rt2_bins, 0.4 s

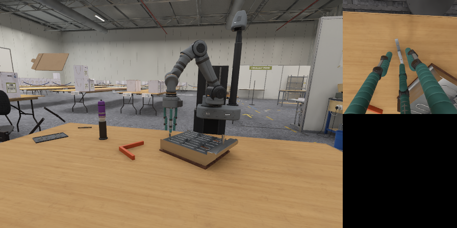R 344 -250 804, 0 0 -100, -70 71 0, 42. Base. Camera 1294 -61 1086, -96 -19 -19, -20 98 2

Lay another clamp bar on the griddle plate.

0 129 127 115 129 126 128 212 128 128 128
